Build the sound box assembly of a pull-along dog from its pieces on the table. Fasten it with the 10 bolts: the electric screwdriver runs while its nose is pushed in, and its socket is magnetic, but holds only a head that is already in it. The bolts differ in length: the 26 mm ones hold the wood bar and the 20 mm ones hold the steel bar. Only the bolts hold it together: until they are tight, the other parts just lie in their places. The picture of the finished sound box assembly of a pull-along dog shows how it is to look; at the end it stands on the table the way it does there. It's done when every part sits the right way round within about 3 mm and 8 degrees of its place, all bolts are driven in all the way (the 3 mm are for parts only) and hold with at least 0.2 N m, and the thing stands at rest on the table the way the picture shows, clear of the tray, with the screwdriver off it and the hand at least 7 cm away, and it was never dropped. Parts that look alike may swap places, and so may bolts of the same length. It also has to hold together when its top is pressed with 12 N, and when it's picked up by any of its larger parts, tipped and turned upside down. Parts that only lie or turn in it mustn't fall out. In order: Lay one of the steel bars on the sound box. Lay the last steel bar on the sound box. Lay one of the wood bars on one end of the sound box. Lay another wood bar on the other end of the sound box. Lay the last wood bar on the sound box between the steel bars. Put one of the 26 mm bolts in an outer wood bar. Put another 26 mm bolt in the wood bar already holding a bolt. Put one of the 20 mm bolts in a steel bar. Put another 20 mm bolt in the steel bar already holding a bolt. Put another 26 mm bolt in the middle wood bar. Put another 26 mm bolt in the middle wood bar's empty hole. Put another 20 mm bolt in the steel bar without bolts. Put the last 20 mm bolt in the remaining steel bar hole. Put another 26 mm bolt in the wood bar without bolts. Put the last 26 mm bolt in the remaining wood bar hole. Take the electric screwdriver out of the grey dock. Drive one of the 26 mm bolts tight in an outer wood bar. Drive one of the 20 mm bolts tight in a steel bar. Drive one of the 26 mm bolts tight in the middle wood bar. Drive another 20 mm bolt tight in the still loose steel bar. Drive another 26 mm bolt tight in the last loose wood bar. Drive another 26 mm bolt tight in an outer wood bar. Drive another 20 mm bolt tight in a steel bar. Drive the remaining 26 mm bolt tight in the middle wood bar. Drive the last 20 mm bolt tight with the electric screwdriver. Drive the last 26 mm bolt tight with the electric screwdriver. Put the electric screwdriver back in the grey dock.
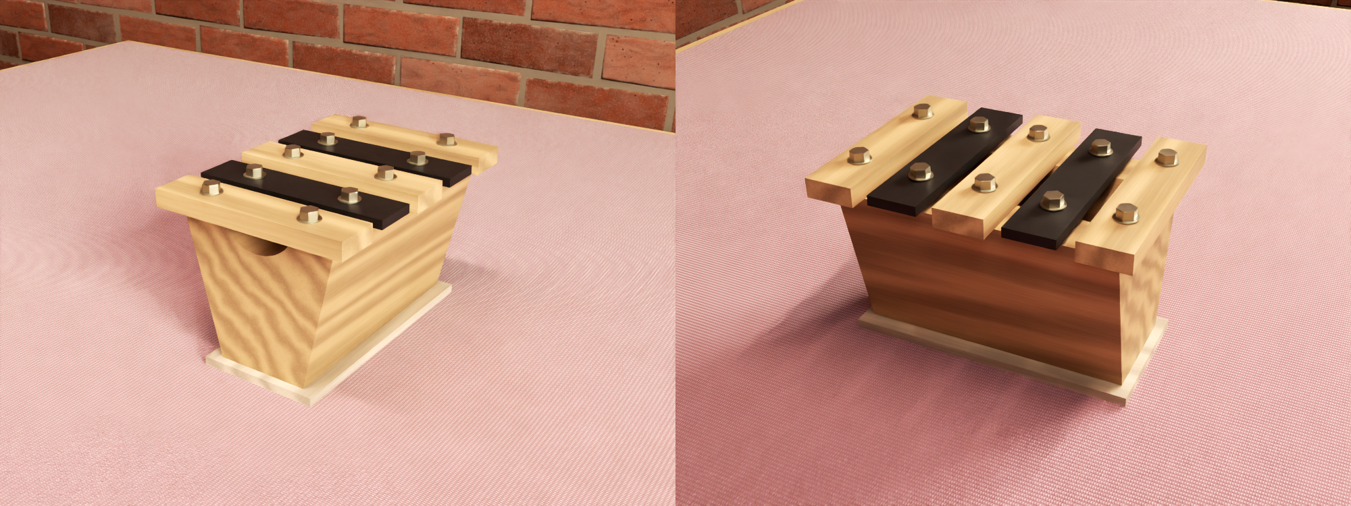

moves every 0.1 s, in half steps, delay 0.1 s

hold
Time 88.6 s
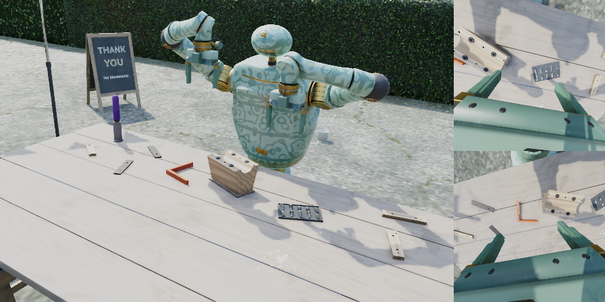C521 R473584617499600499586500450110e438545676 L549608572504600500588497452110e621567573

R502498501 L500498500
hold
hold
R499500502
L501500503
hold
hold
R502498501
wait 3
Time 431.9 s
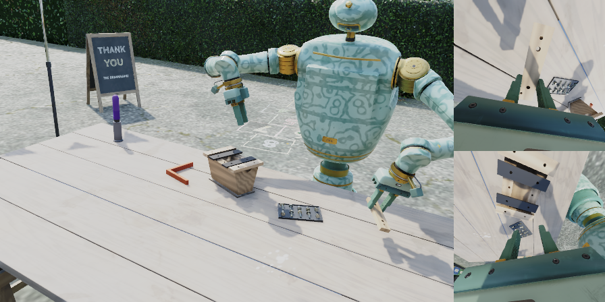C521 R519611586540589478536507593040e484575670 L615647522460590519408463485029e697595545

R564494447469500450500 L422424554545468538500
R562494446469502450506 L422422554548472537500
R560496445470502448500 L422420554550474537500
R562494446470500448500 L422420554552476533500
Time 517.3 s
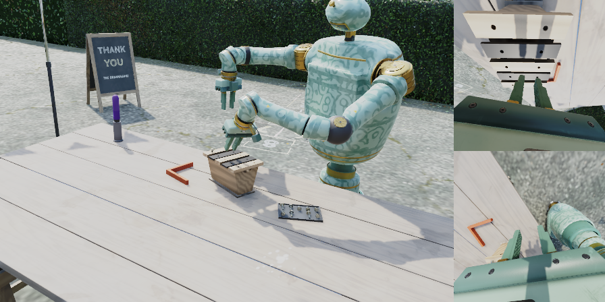C521 R498618662501600499577500564034e517569733 L509634586470591528412485455020e593596541

L590506441459512490500
L589506439459510490500
L591504435460510488500
L592500434461512487500
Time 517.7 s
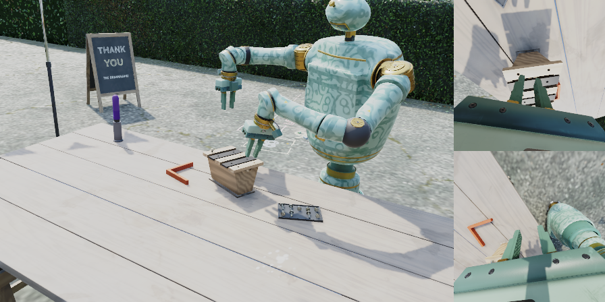C521 R498618662501600499577500564034e517569733 L528635573476597503408478467020e602592531

L594500435461512487500
L590508437461510487500
L587520439461510484500
L580534443461512484500
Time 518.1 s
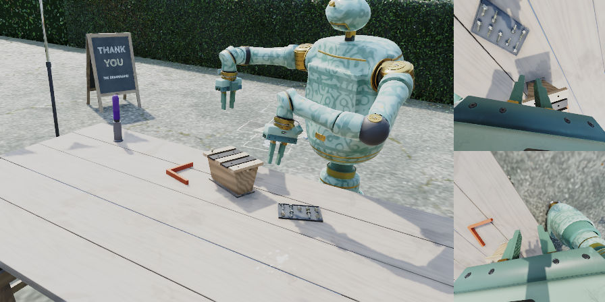C521 R498618662501600499577500564034e517569733 L547637559483596477404478480020e611587523

L575544447461512484500
L574558448462510482500
L568568452462508482500
L559574458463508483500
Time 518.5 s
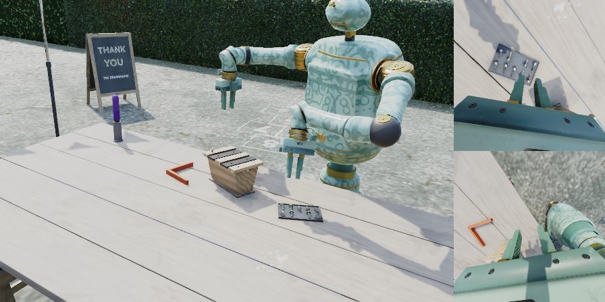C521 R498618662501600499577500564034e517569733 L563647548491588453401486493020e616589521

L547570467467508485500e510542515
L535560476477506489500
L526550483483504493500
L518536490490502494500
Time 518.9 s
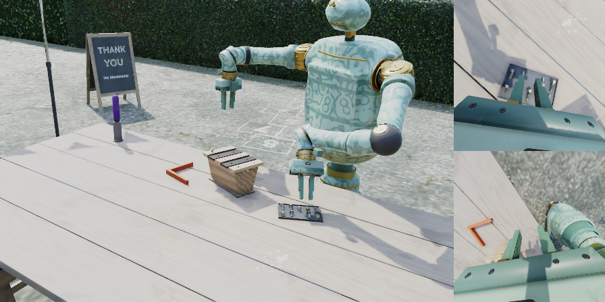C521 R498618662501600499577500564034e517568733 L572661541496577436400495500020e618597524

L509522493
L503510499
hold
L500500500
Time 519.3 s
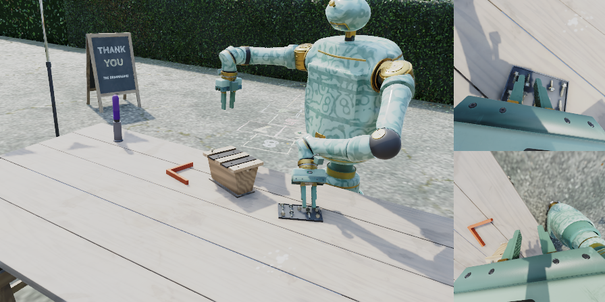C521 R498618662501600499577500564034e517568733 L574665540497575434400497501020e619599525

hold
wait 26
L502502501
L502504501
L503508499
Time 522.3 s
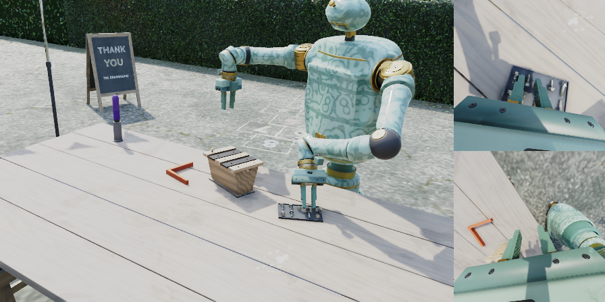C521 R498618662501600499577500564034e517568733 L574666540497575434400497501020e619599525

L503510499
L500512500
L500512500
L502512501
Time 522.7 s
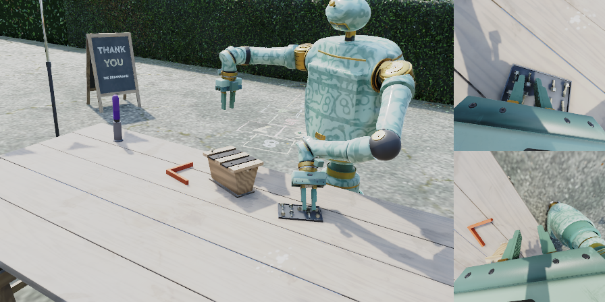C521 R498618662501600499577500564034e517568733 L574668540497575434400497501020e619600525

L502510501
L502508501
L503504499
L503502499
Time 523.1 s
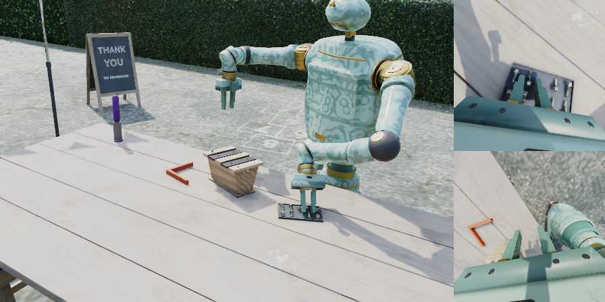C521 R498618662501600499577500564034e517568733 L574670540497575434400497501020e619601526

hold
L500500500
L500500500499500502479
hold
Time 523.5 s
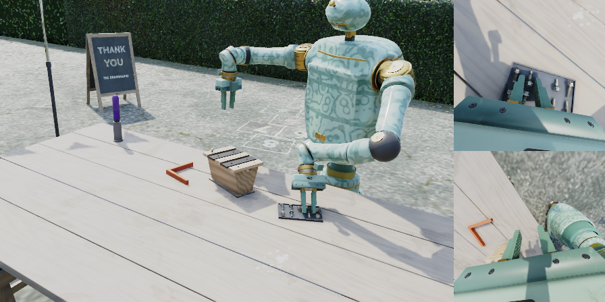C521 R498618662501600499577500564034e517568733 L574671540497575434400496501014e619601526

hold
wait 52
L500496500
L500492500
L498482499
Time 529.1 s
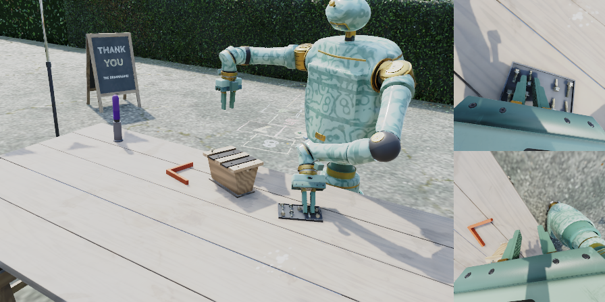C521 R498618662501600499577500564034e517568733 L574670540497575433400496501013e619601526

L496468502502498504500
L489454510506494510500
L481440521508488518500
L473428530513482526500
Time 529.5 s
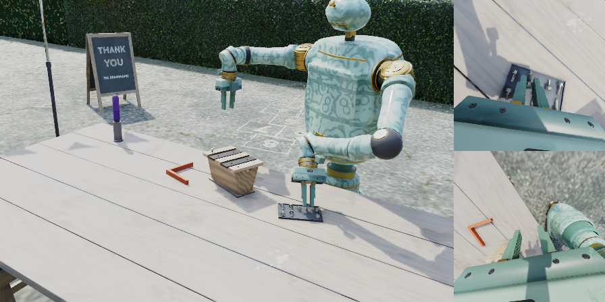C521 R498618662501600499577500564034e517568733 L572661542494577436401488496013e619597524

L466422538517478531500
L461420542521474535500
L455418545522472538500
L448420546523472539500
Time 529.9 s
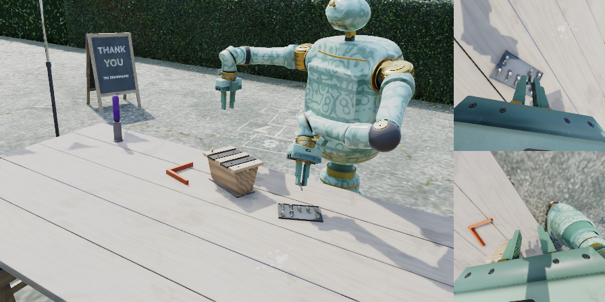C521 R498618662501600499577500564034e517568733 L565647549486582444407469479013e616592522

L444430548524472537500
L444444553528470535500
L440458562528470535500
L436472569529470533500
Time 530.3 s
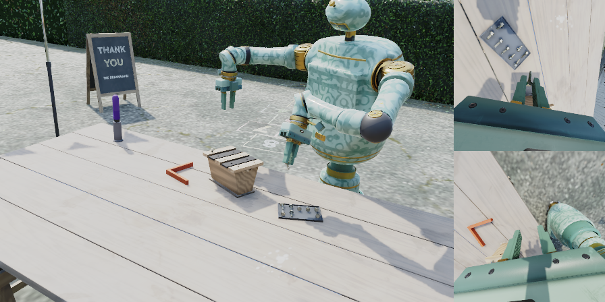C521 R498618662501600499577500564034e517568733 L552633560474586455426453453013e609585523

L431486573530472532500e460526537
L426496575532472533500
L423500576532472533500
L423500576533472531500
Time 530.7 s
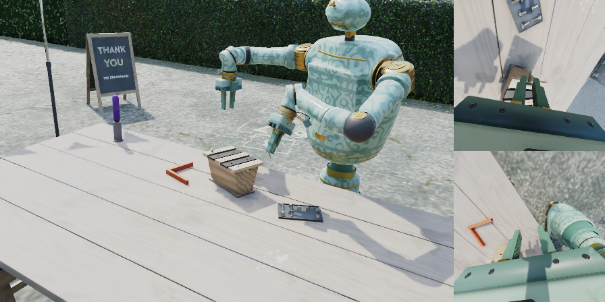C521 R498618662501600499577500564034e517568733 L535630578461587469453452426013e597590533

L425502577537472528500
L427502578537472528500
L427500580538472527500
L427500580539472525500
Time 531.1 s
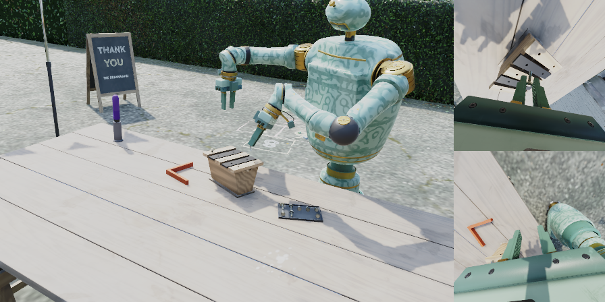C521 R498618662501600499577500564034e517568733 L521630592451585480476465409013e592595542

L433500574537474524500
L440506567535478520500
L449512556529482517500
L459518543522486513500
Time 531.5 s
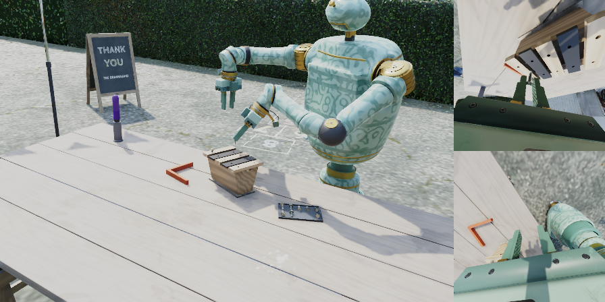C521 R498618662501600499577500564034e517568733 L505631609441580493499491400013e586602556

L473522526515492511500
L486522512508496507500
L497520505
L499512502
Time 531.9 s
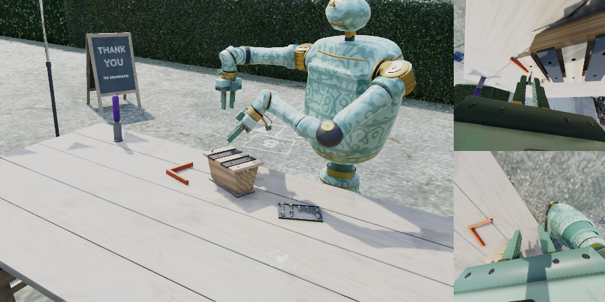C521 R498618662501600499577500564034e517568733 L501635613437578496504498400013e586605560

hold
hold
L503500499
hold
hold
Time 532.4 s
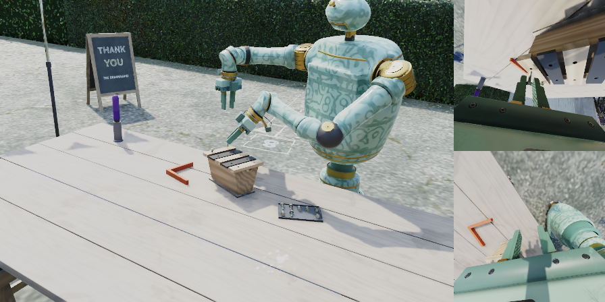C521 R498618662501600499577500564034e517568733 L501635613437578496504498400013e587605560

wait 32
L500502500
L500506500
L502506501
L502504501
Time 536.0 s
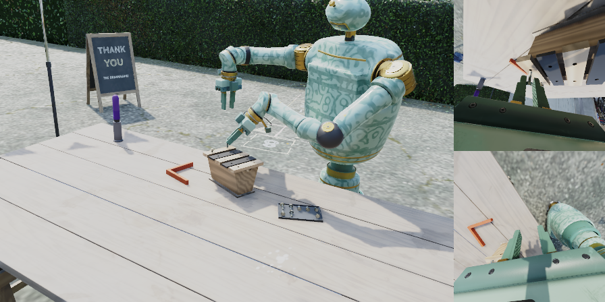C521 R498618662501600499577500564034e517568733 L501637613437578496504498400013e587606560

L499504502
hold
L500502500
L501504498
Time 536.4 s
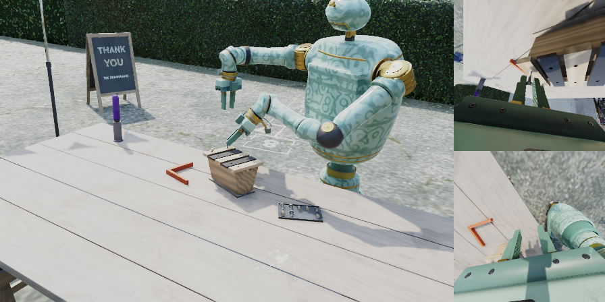C521 R498618662501600499577500564034e517568733 L501637613437578496504498400013e587606560

hold
L501502498
L501504498
L503506499
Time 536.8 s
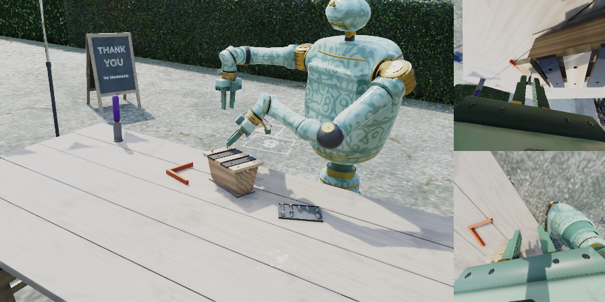C521 R498618662501600499577500564034e517568733 L501638613437578496504498400013e587606560

L502508501
L502510501
L501508503
L502506501
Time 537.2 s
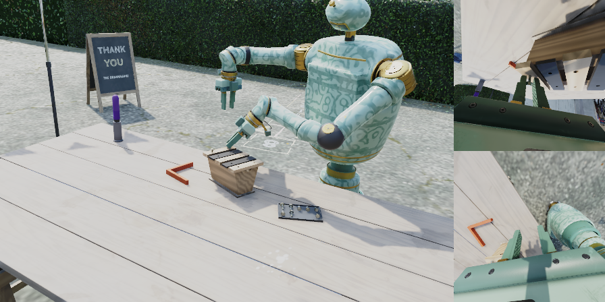C521 R498618662501600499577500564034e517568733 L501640613437578496504498400013e588607561

hold
L500500500
hold
hold
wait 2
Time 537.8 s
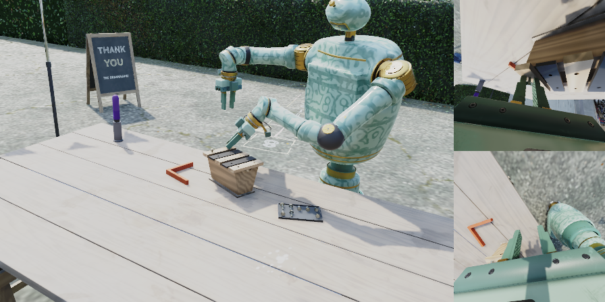C521 R498618662501600499577500564034e517568733 L501641613437578496504498400013e588607561

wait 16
L502500501500500500514
L502500501500500500506
hold
hold
hold
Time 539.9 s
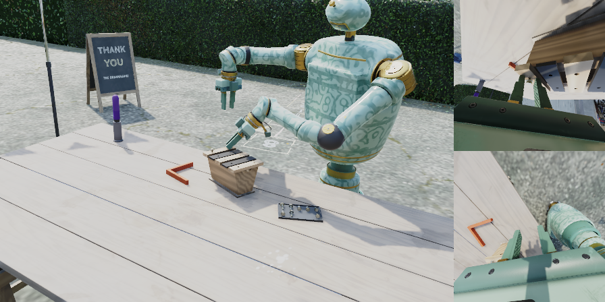C521 R498618662501600499577500564034e517568733 L501641613437578496504498400019e588607561

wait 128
L501496498500500500504
L503492499
L505486496
L510480492497502498500
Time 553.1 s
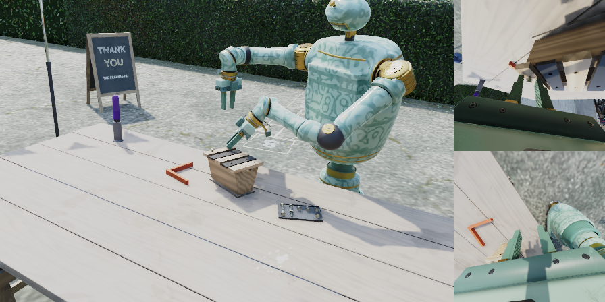C521 R498618662501600499577500564034e517568733 L501639612437578496504498400023e588607560

L517476482491506495500
L528476472483512493500
L540480456477516489500e505476459
L551486442468522484503
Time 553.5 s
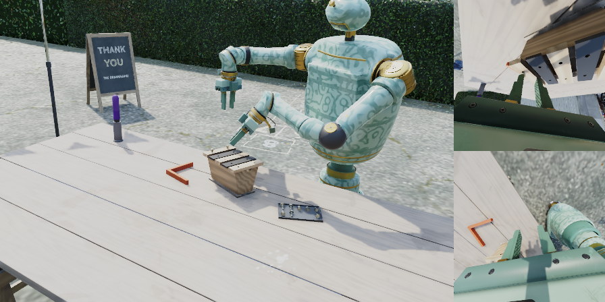C521 R498618662501600499577500564034e517568733 L507635607441580492496487401023e589604555

L557492427461528479500
L562498418457532475494
L561502415458532473500
L563502416459532471500
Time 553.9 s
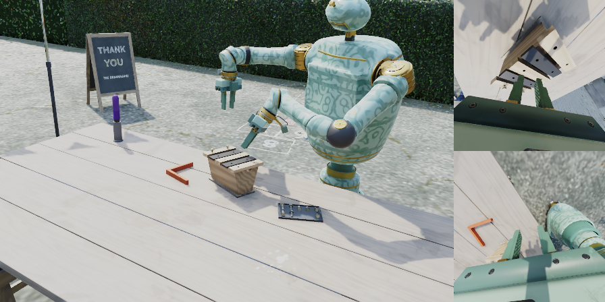C521 R498618662501600499577500564034e517568733 L520634591451585480471462412020e593598543

L565502417460532470500
L566502418463534469500
L566502418464534467500
L564502422465534468500
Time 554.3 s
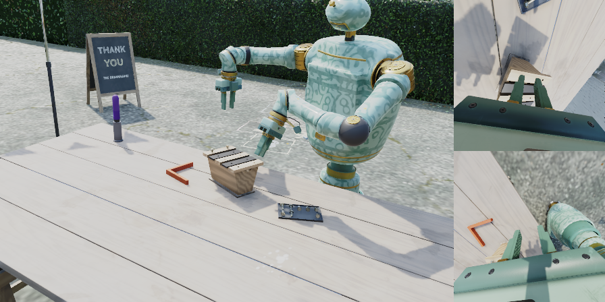C521 R498618662501600499577500564034e517568733 L533635573462587467442450435020e599591532

L561508427466532466500
L559516428468532463500
L555528430469532461500
L549546436470534459500
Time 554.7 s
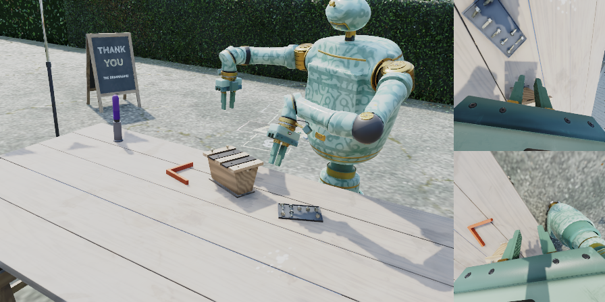C521 R498618662501600499577500564034e517568733 L544637560473586457421454459020e604588527

L546562441470534459500
L544568445475532460500
L542570448477530461500
L535568453479526465500
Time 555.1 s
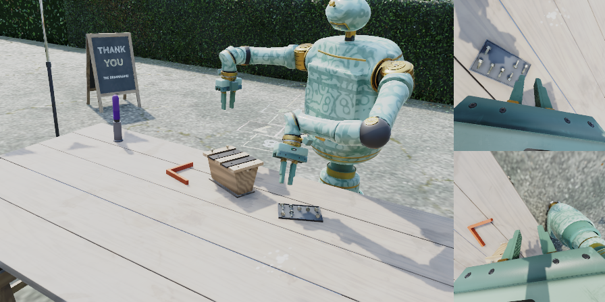C521 R498618662501600499577500564034e517568733 L554650547486582445404476488020e609590525

L526562464483522469500
L518550473489516480500
L515538483494510487500
L510524492497504494500
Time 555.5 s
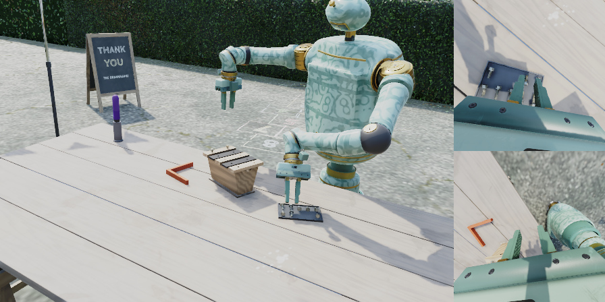C521 R498618662501600499577500564034e517568733 L560663539493578438400496505020e612596527

L501512498
hold
L499500502
hold
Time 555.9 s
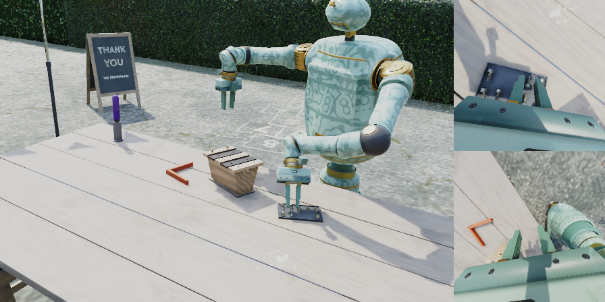C521 R498618662501600499577500564034e517568733 L560665539494578437400497505020e612597527

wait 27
L500502500
L499506502
L501510503
L501510503
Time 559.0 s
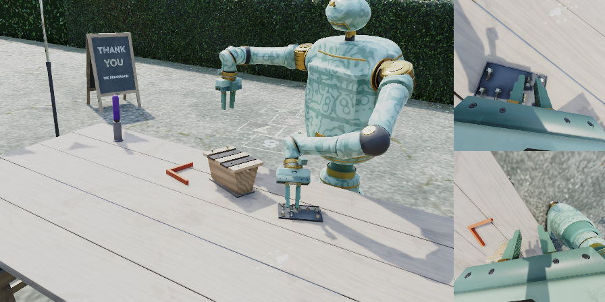C521 R498618662501600499577500564034e517568733 L560666539494578437400496505020e611598528

L502510501
L501512498
L501512498
L502510501
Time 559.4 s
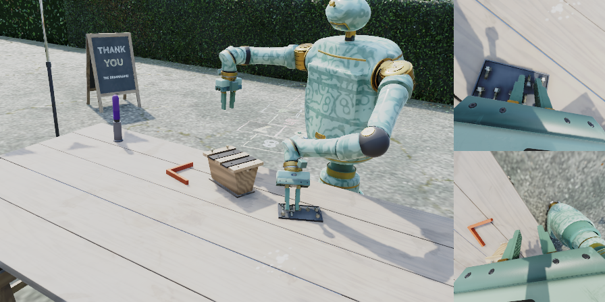C521 R498618662501600499577500564034e517568733 L560669539494578437400497505020e611599528

L502510501
hold
L501504498
hold
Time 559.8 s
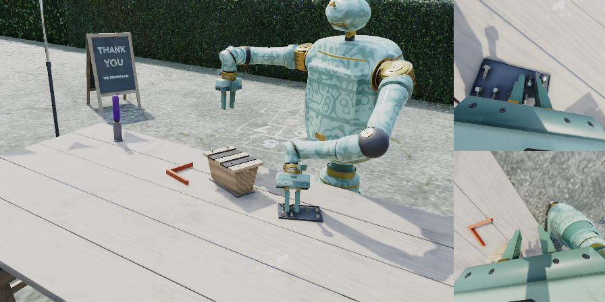C521 R498618662501600499577500564034e517568733 L560670539494578437400496505020e611600529

L500500500500500500479
hold
hold
hold
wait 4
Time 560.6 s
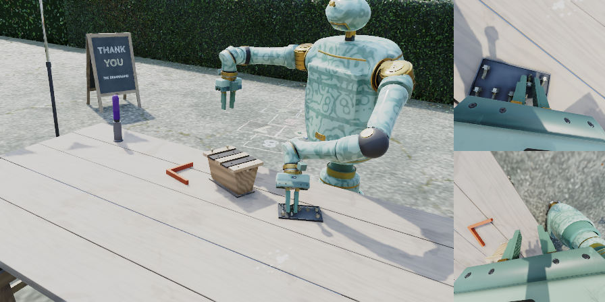C521 R498618662501600499577500564034e517568733 L560671539494578437400496505013e611600529

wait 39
L502496501
L501492503
L498484503
L495472504503500502500
L490458508509498505500
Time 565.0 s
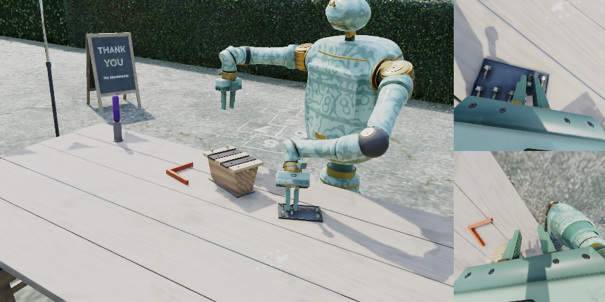C521 R498618662501600499577500564034e517568733 L560668540494578437400496506013e611599529

L483444513515494506500
L474434520523492509500
L467424525530492513500
L461420531533490515500
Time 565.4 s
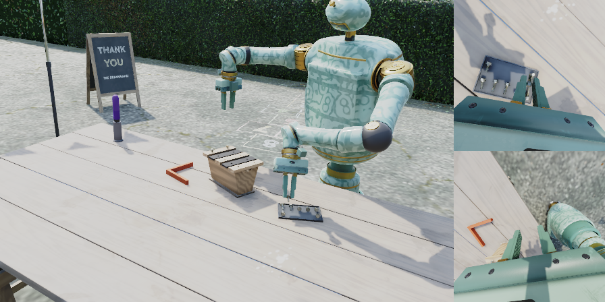C521 R498618662501600499577500564034e517568733 L554654544490586450401488500013e612591524

L458420536538488515500
L452426542540488514500
L446436545540488514500
L439450548539488513500
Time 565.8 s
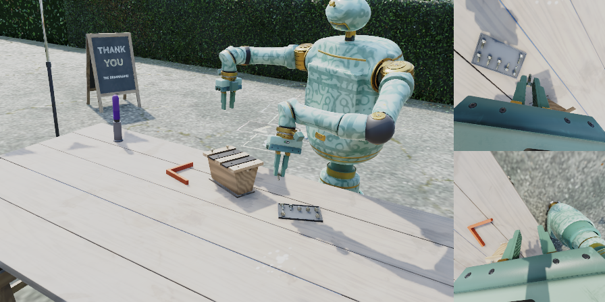C521 R498618662501600499577500564034e517568733 L544639553484595475403480486013e609585523

L434464554540488512500
L428474560541488513500
L426486563542486511500
L422494566541486510500
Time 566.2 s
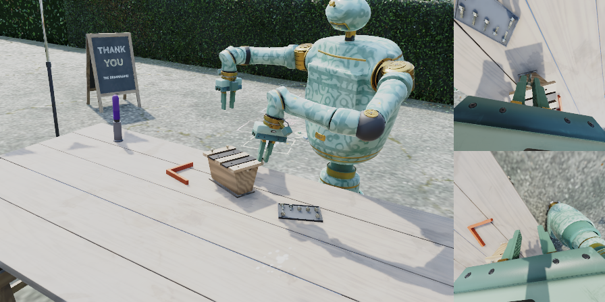C521 R498618662501600499577500564034e517568733 L529633565478597502407479471013e603586528

L422498566541488510500
L422498566541488510500
L420500565542488508500
L419502564541488505500
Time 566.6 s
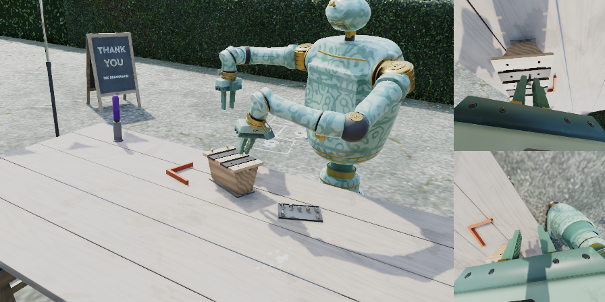C521 R498618662501600499577500564034e517568733 L512632579471592528411485457013e594591537

L422502561539488504500
L429506554535488504500
L442510543527492505500
L459518530520494502500
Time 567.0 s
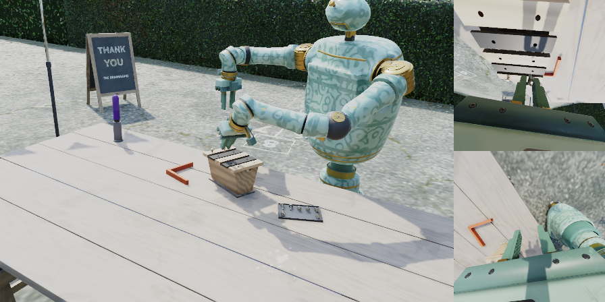C521 R498618662501600499577500564034e517568733 L498632589468582547414495449013e587593547

L477524519511496502500
L489524510506496501500
L497518505502498501500
L501510503
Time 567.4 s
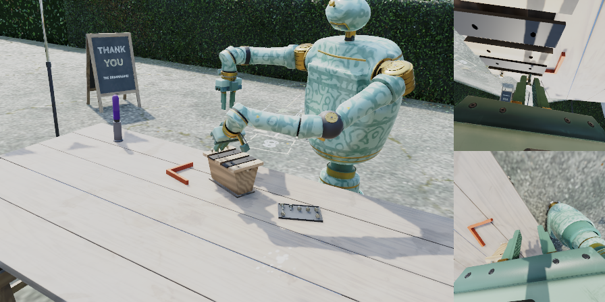C521 R498618662501600499577500564034e517568733 L493636593465578552416498446013e583595554

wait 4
L502500501
hold
hold
hold
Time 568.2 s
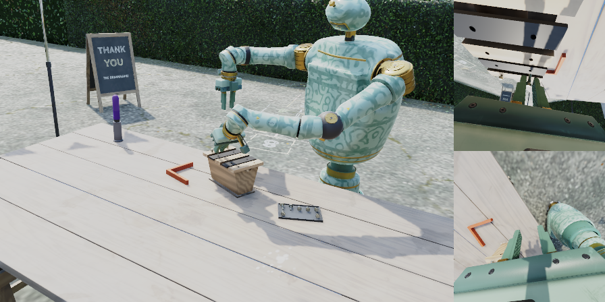C521 R498618662501600499577500564034e517568733 L494637593465578552415498447013e583595554

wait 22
L502500501
L502504501
L503506499
L503506499
L503506499
hold
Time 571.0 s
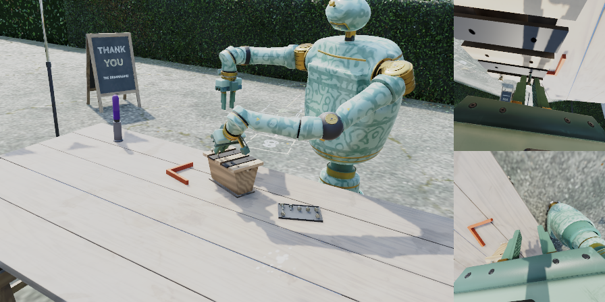C521 R498618662501600499577500564034e517568733 L494639593465578552415498447013e584596554

L501504498
L500504500
L500504500
L500502500
